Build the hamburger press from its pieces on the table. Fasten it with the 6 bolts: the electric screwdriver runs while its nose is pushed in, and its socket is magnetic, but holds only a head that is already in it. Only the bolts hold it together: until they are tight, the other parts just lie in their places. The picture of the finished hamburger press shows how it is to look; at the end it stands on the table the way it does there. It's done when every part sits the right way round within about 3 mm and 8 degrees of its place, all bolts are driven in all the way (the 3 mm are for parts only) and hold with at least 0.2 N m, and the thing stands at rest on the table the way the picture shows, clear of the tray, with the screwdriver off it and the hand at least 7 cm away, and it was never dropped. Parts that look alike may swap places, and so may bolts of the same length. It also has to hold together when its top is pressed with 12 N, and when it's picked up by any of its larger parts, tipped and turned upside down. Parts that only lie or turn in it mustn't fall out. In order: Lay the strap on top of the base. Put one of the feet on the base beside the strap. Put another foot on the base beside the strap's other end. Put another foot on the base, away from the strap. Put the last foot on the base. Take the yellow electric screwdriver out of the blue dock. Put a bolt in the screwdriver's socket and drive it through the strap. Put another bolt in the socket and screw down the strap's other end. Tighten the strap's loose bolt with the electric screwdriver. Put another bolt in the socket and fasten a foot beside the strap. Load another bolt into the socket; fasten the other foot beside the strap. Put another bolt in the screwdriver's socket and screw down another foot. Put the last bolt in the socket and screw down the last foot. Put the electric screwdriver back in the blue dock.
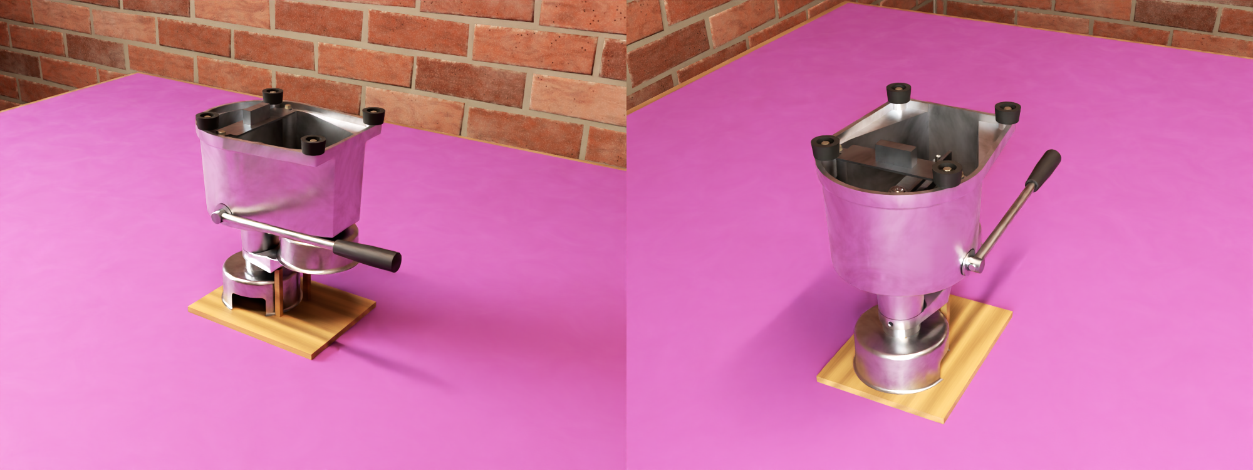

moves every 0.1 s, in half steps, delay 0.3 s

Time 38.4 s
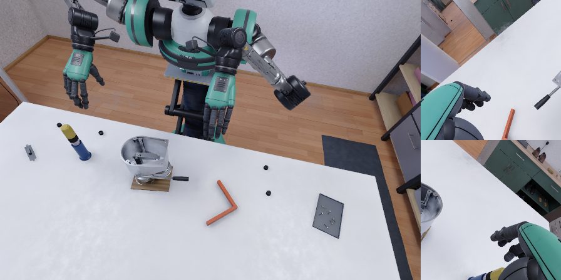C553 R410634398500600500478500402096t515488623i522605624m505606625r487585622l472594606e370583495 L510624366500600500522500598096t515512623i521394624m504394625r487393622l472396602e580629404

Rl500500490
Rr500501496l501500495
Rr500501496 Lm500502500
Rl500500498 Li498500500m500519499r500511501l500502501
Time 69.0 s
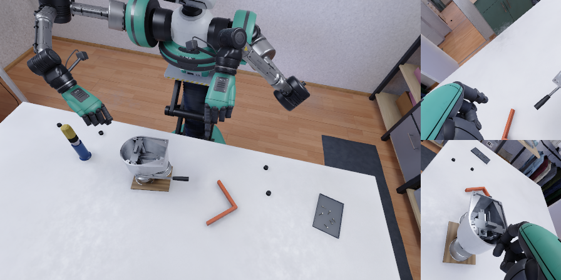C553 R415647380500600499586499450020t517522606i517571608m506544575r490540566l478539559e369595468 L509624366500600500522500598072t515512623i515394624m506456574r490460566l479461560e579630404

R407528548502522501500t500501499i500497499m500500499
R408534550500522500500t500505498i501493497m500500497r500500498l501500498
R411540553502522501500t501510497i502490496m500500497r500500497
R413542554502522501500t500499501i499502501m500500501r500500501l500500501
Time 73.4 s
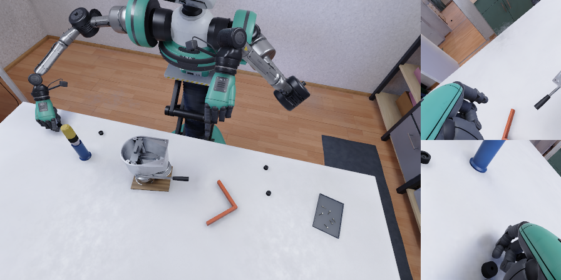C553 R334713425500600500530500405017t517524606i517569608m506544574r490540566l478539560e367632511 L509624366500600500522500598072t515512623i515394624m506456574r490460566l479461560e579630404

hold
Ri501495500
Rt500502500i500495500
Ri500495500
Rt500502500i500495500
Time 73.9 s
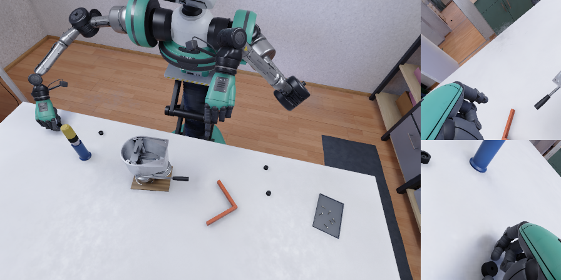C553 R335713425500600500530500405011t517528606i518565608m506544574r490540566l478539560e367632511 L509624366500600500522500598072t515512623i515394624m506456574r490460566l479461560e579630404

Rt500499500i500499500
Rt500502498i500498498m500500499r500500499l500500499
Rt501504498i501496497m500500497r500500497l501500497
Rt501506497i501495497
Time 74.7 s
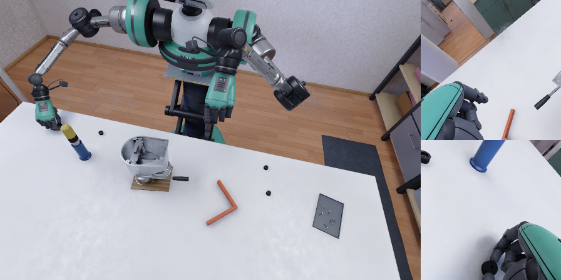C553 R335713425500600500530500405006t518531606i518561608m506544571r490540563l479539557e367632511 L509624366500600500522500598072t515512623i515394624m506456574r490460566l479461560e579630404

Rm500500497l500500498
Rm500500497r500501497l500501498
Rm500500497l500501498
Rr500501498l500501498
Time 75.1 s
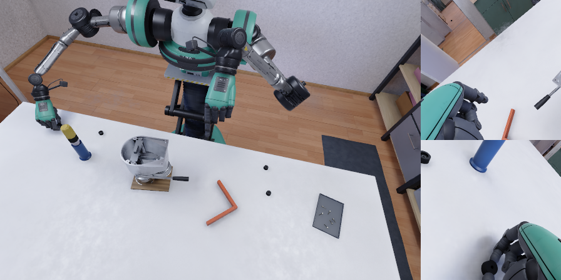C553 R335713425500600500530500405006t518531606i518561608m506544567r490540560l479540554e367632511 L509624366500600500522500598072t515512623i515394624m506456574r490460566l479461560e579630404

Rm500501498r500501498
Rl500501499
Rm500501499r499501499
Rr499502499
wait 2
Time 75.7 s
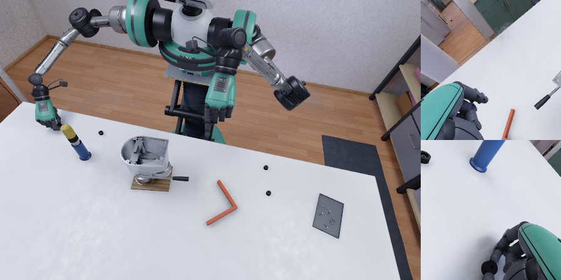C553 R335713425500600500530500405006t518531606i518561608m506544563r490541557l478541551e367632511 L510624366500600500522500598072t515512623i515394624m506456574r490460566l479461560e579630404

hold
hold
hold
hold
hold
Rt499505498
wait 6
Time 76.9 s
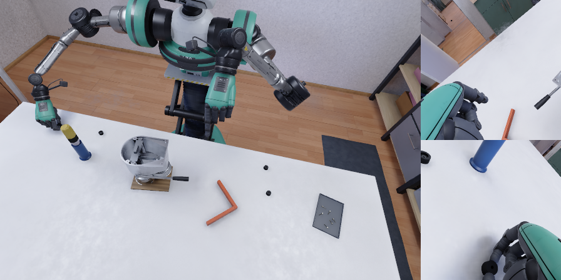C553 R335713425500600500530500405007t517531607i518561608m506545563r490543556l478542551e367632511 L510624366500600500522500598072t515512623i515394624m506456574r490460566l479461560e579630404

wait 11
R500496500 L497498501499500502500t500496501i500504501
R500488500 L491498501496502505500t500490502i500509502e506498502
R500484500 L487498499495502507500t500489501i500511501
R501488498e507522509 Lt500489500i500513496
Re513542509 L498498499t500490495i500511492e504496501
Re519554507 Lt500490489i500512485
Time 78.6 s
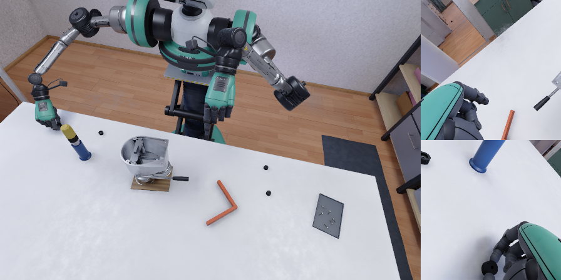C553 R335713425500600500530500405007t517531607i518561608m506545563r490543556l478542551e367632511 L509624366499600500522501598068t515510624i515397625m506456574r490460566l479461560e580630404

Re522554504 Lt501488483i501511486
Rt501505497e523558500 Lt501491487i501509491
Re525558497 Li501503497
Re527558491 Lt500496497i500502499
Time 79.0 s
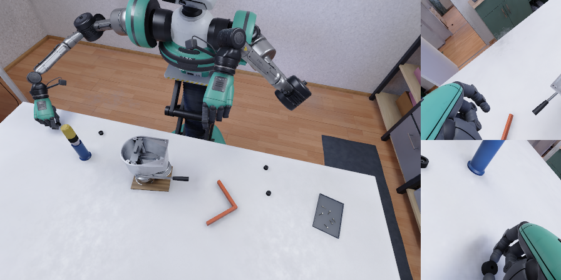C553 R334711425500600500530500405007t517531607i518561608m506545563r490543556l478542551e369639513 L507624365496600498523503597041t516492620i516417617m506456574r490460566l479461560e580629404

Re529558486 L500498500t499498500i500502500
Re531556482 Lt500495499i501507498m500501498r500500498l500500499
R502494501e527548480 L497500501499502502500t501490498i502512497m500500497r500500497l501500497
R509468499503502499500 L483496500494504510500t502483495i503517494m500500497r500500497e509498505
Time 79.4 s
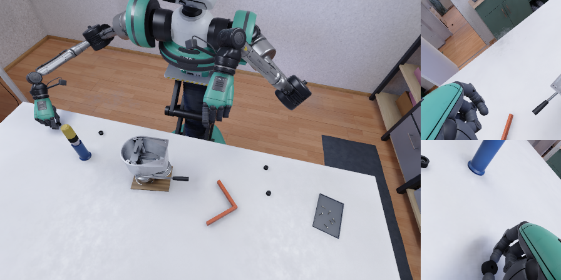C553 R335711425500600500530500405007t518531606i518561608m506545563r490543556l478542551e375651512 L508624366496600498523503597028t517483607i517425608m506456574r490460566l479461560e580629404

R519444496507502494500 L466492500488506519500t502480493i503518492m500500497r500500497l501499497e515496510
R535432492510504485500e486482497 L457492501486508525500t502485495i502511496m500500497r500500497l501500498
R550432487515506478500 L455494500485510527500t499510504i497486507m500501503r500500502l500500502
R560440483519508473500 L454496497485510528500i497484507r500499504l500500502
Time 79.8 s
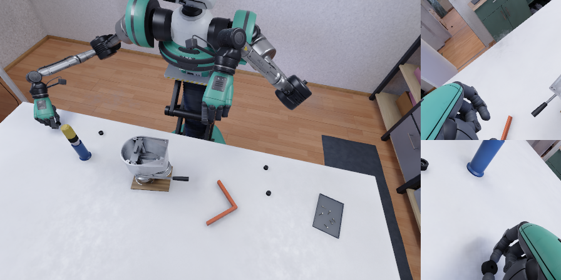C553 R335709425501600500529500404007t518531606i518561608m506545563r490543556l478542551e379660509 L506624365494600496524505597010t517472605i519438604m506456571r490460563l479461557e581629404

R562444479520510469500 L454492497483508528500l500500502
R565448480519510467500 L453492499483508528500i499496501m500499502r500500502l500500502
R567444481519510469500e483480483 L451492505485510528500t500502500e493538508
R567444483519510469500e480472486 L451494509485510528500
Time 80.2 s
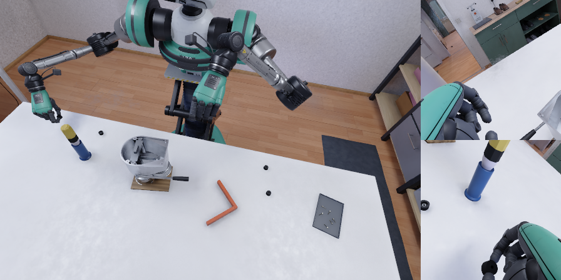C553 R345695423515598510526506404006t518531606i518561608m506545563r490543556l478542551e376656508 L496622365475596487528520594009t517470605i518435607m506457572r490460564l479461558e582632406

R565446482519508469500 L454498512485508528500
R565448480519508469500 L455500517483508528500
R568450479520510469500 L455502521483508528500
R567452481520510469500 L455504528485510528500
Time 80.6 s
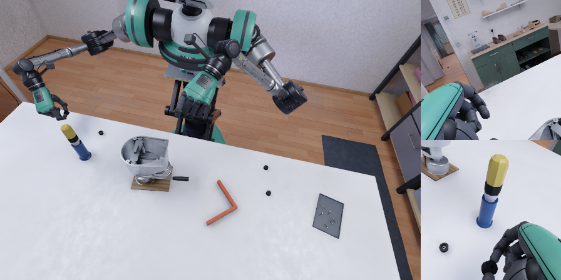C553 R358685420534592520521513403006t518531606i518561608m506545563r490543556l478542551e373652505 L486620365458589480529534590017t517475606i517431608m506456574r490460566l479461559e581639407

R565450482519510469500 L455506532485510528500
R564450484519510469500 L458508537484508526500
R567448483519510469500t499504498 L458512542484508526500
R571448482519510469500 L460512547485510528500
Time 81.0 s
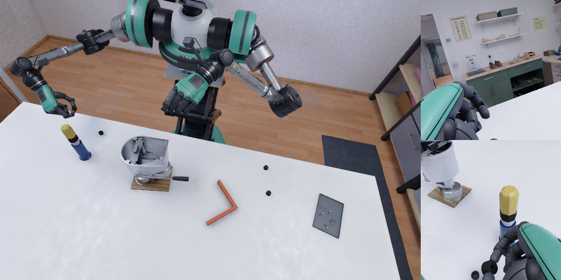C553 R375672415557576530519523405006t518532606i518561608m506545563r490543556l478542551e370649500 L475620369438574473525551582017t517476606i517431608m506456574r490460566l479461559e580647411

R571446482519510469500 L463514550485510528500
R572448485520510469500 L461514556485510527500
R573450488520510469500 L457512556483508528500e469566552
R572450485519510469500 L458514559483508528500
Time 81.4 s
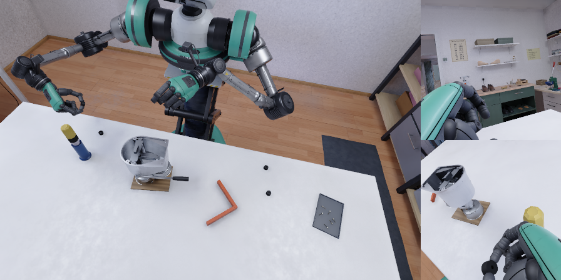C553 R389661412575557534518532407006t517532607i518561608m506545563r490543556l478542551e370649496 L466621378424557470519564574017t517476606i517431608m506456574r490460566l479461559e578659417

R569450484519510469500 L461516562485510527500
R569450484519510469500 L459518561485510527500
R569450484519510469500t501504498 L454516557485508527500
R570452484519510469500 L449516549487506523500
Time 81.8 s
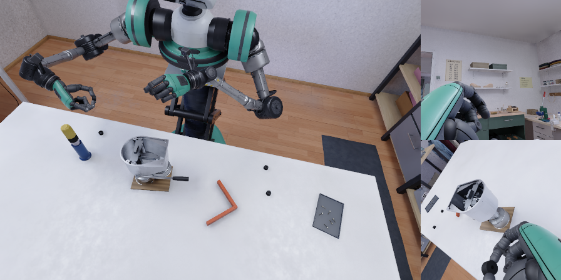C553 R403651409586537535519540411006t517532607i518561608m506545563r490543556l478542551e371651492 L458623388414540470511574566017t517476606i517431608m506456574r490460566l479461559e572672428

R570454486520510469500 L447516537489506517500
R562458490517508472500 L448510518493504512500e441522542
R550464492513508477500 L454506502495502507500
R534476494510506485500 L466504493
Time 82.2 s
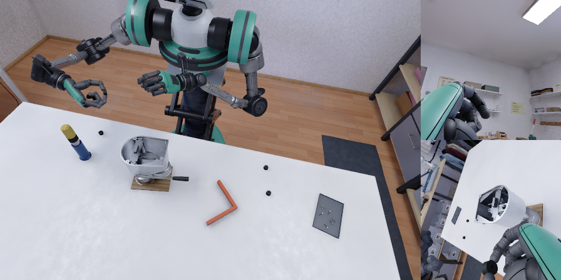C553 R420638405594509532524548416006t517532607i518561608m506545563r490543556l478542551e373655489 L447626402406518472499582557017t517476606i517431608m506456574r490460566l479461559e561685447

R521486495508504490500 L479502492
L491500496
L498500499
hold
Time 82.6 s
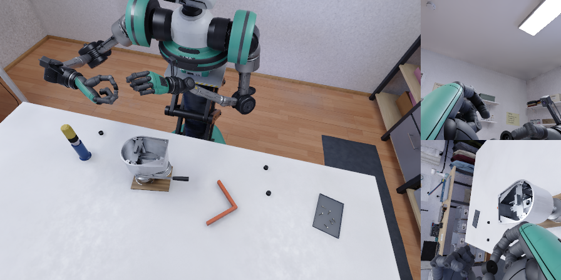C553 R431630403596492528528552419006t518531607i518561608m506545563r490543556l478542551e375657488 L438628404404512474496584554017t517476606i517431608m506456574r490460566l479461559e550688452

hold
hold
hold
hold
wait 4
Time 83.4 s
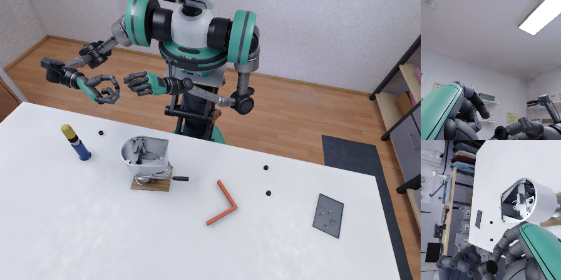C553 R432629403596488526528553420006t518531607i518561608m506545563r490543556l478542551e375658488 L436628403404512474496584554017t517476606i517431608m506456574r490460566l479461559e549688452

hold
L496500499
L488502498
Rt500505497 L479502494
L469504490500498500500
L468504488
L476502491
L485500494
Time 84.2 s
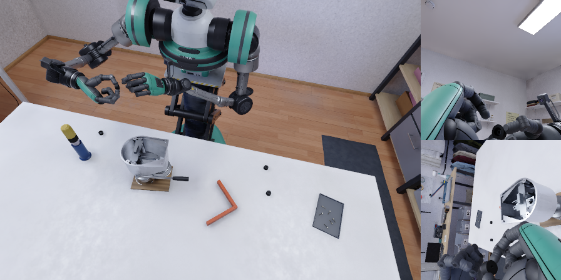C553 R432629403596488526528553420006t518532607i518561608m506545563r490543556l478542551e375658488 L434628403404512474496584554017t517476606i517431608m506456574r490460566l479461559e547688452

hold
hold
L500500500t500499500i500502500
Lt501495500i501505500
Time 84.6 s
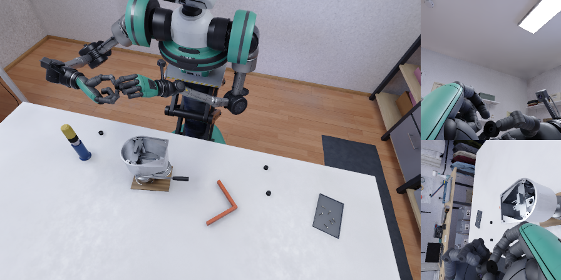C553 R432629403596488526528553420006t518532606i518561608m506545563r490543556l478542551e375658488 L429629401404512473495584554017t517476606i517431608m506456574r490460566l479461559e541688452

Li501505500
Li500505500
Lt500498500i500505500
Li501505500
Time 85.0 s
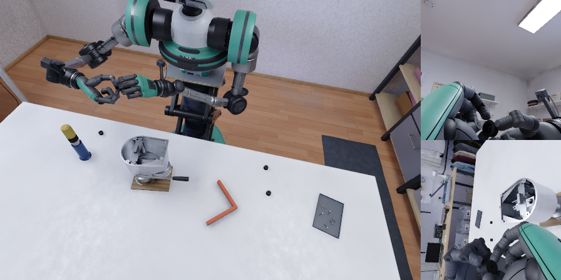C553 R432629403596488526528553420006t518532606i518561608m506545563r490543556l478542551e375658488 L428629400405512473495584554013t517473606i518434608m506456574r490460566l479461559e540688452

Lt499502500i500501499
Lt500500499i501502498m500500499r500500499
Lt500496498i500504497m500500497r500500497l500500497
Lt501495498i501506497
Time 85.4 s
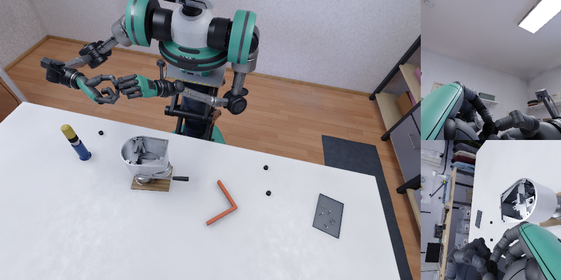C553 R432629403596488526528553420006t517532606i518561608m506545563r490543556l478542551e375658488 L428629400405512473495584554008t518471606i518438608m506456574r490460566l479461559e540688452

Lm500500497r500500497
Lt500495499i501507498m500500497r500500497l501499498
Lm500500497l501499498
Lm500500497r500500497l501499498
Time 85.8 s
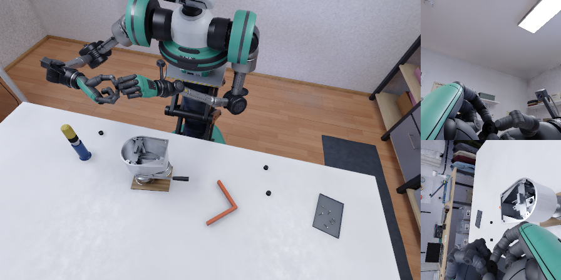C553 R432629403596488526528553420006t517532606i518561608m506545563r490543556l478542551e375658488 L428629400405512473495584554007t518469606i518439607m506456571r491460563l479461557e540688452

Lm500500497l500500498
Lt500495497m500500497r499500497l500500498
Lm500500497l500500498
Rt500504498 Lt500496497m500500497r500499498l500499498
Rt500502499i501496499 Lm500499498
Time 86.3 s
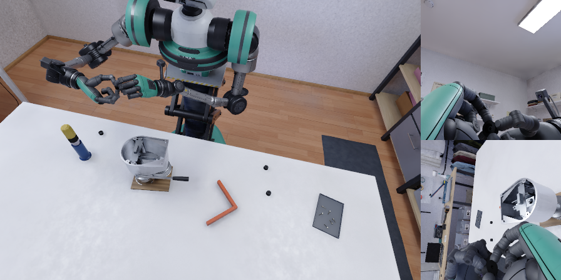C553 R432629403596488526528553420006t517532606i518561608m506545563r490543556l478542551e375658488 L428629400405512473495584554007t518469607i518439608m507456567r491460560l479459554e540688452

Rt500499500i500500501 Ll500499499
Ri500501500 Lm500499499r499499499
Rt500498500i500502499
Rt500497500i500502499 Lr499498499
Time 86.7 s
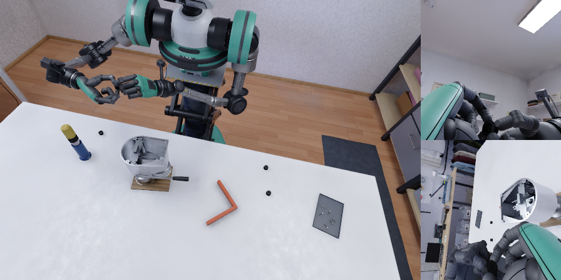C553 R432629403596488526528553420006t517532607i518561608m506545563r490543556l478542551e375658488 L428629400405512473495584554006t518469606i518439608m507456563r490459557l479459552e540688452

Rt500496500i500503500
Rt500495501i499507500m500499505r500499502l500500502
Rt500496500i499506500m500498507r500498506l500499504 Lt499497498i501507496
Rm500498507r500499504
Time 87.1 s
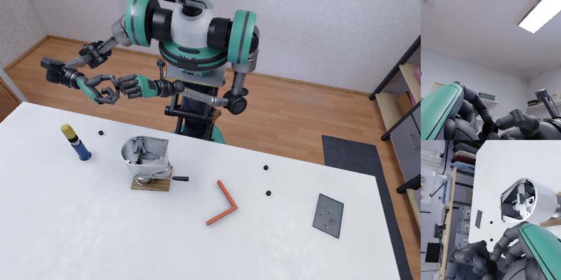C553 R432629403596488526528553420009t517530607i518563608m506545563r490543556l478542551e375658488 L428629400405512473495584554007t518468606i518439608m506455563r490459556l478458551e540688452

Rm500500506r501497504l501498505
Rm500501504r501498504
Rm500501503l500500502
Rr500500502l500500502
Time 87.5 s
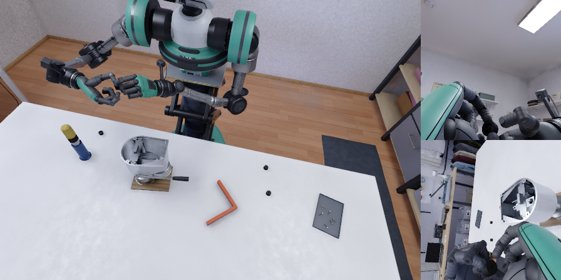C553 R432629403596488526528553420017t517524607i517570608m506543569r490541560l478541554e375658488 L428629400405512473495584554007t518468606i518439608m506455563r490457556l478458551e540688452

Rr499501502
hold
hold
hold
hold
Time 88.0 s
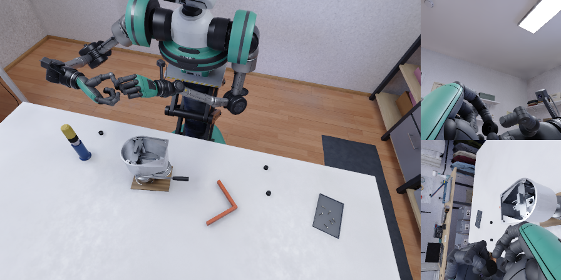C553 R432629403596488526528553420018t517524607i517570608m506544574r490540565l478540559e375658488 L428629400405512473495584554007t518468606i518439608m506455563r490457556l478458551e540688452

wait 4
R498500499 L504498501
R490500498 L511498504
R475502497 L525500507
R456504492497500503500 L544500508501500496500e553496486
R444508489495498509500 L554502506504500489500
R441510497491496518500 L543506493507500477500
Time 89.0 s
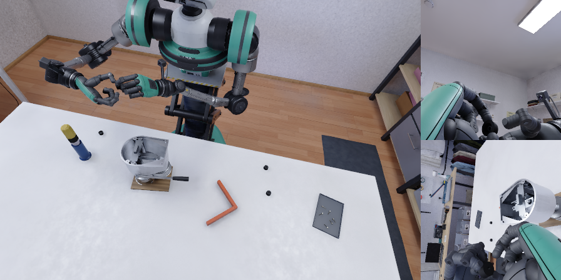C553 R431629402596488526528553420018t517524607i517570608m506544574r490540566l478540559e375658488 L430629401405512473495584554007t518468606i518439608m506455563r490457556l478458551e541689452

R447510505487494527500 L524514481508500469500
R457512511483494532500 L509518476510500463500
R467516513483492532500 L504520474511500461500
R469522514483492532500 L501520475511500461500
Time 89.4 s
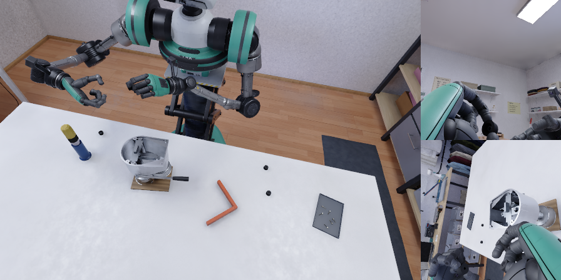C553 R419632401596498528525552418018t517524607i517570608m506544574r490540566l478540559e373655486 L439630401407524473505582556007t518468606i518439608m506455563r490457556l478458551e554686444

R469528514483492534500 L504520474511500461500e513438421
R471536514483492534500 L502522473511502461500
R473542513481494533500 L502520473511502461500
R476550512483494532500 L502520473510500463500
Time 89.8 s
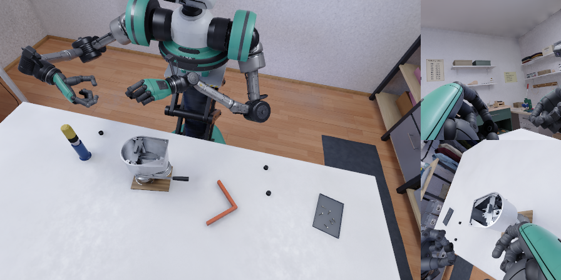C553 R413636404593521532519547414018t517524607i517570608m506544574r490540566l478540559e370650487 L440635396415546475523575562007t517468606i518439608m506455563r490457556l478458551e561675425

R476552512483492532500 L502520473510500463500
R475556514483492534500 L500520472511500461500
R475558516483492534500 L498520471511500461500
R474558518483494534500 L498520471510500463500i501508496
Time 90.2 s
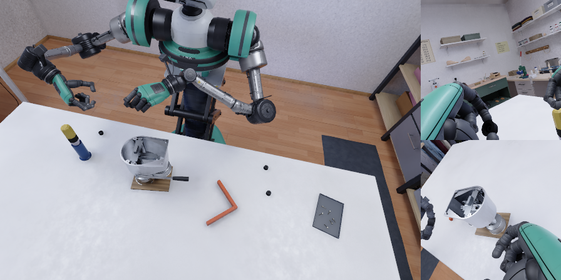C553 R406647407581549532512539409018t517524607i517570608m506544574r490540566l478540559e369648491 L441641389433571480544560567007t517468606i518439608m506455563r490457556l478458551e561663412

R474560518483494534500 L501522470510500463500
R474560518483492532500 L501522470511500461500
R475560516483492532500 L500522472511500461500
R475560516483494534500 L498522471510500463500
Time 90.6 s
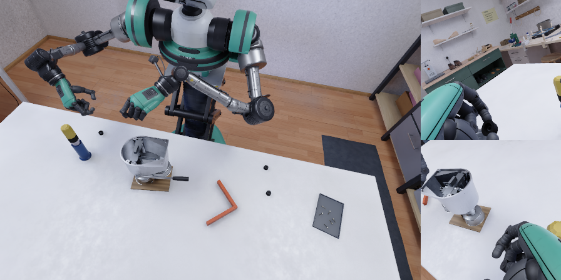C553 R399660410565571528508530405018t517524607i517570608m506544574r490540566l478540559e370649498 L442647383455588486558541571007t517468606i518439608m506455563r490457556l478458551e555654405

R478558517483494534500 L498524471509500465500
R476556519483492534500 L497530475509500467500
R474556518483492534500 L497534480506500472500
R475558516483492534500 L500530489504500484500e487490495
